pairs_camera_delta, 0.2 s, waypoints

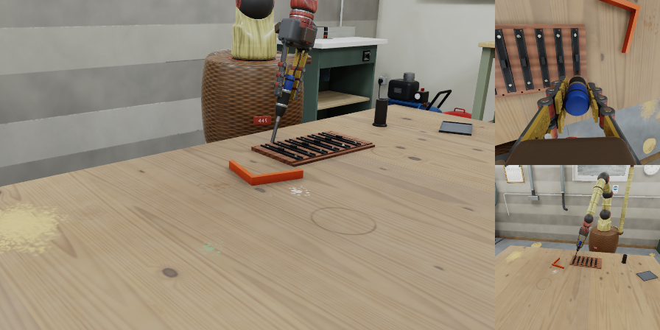R 100 -198 1298, -21 97 11, -77 -10 -63, 31. Base. Camera 389, 2 -95 -32

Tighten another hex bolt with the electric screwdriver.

position x=+9 y=+1 z=-31 rotation rx=+2.5 ry=+1.2 rz=-3.5 grip=-31 | base forward=+0 left=+0 turn_left=+0.0
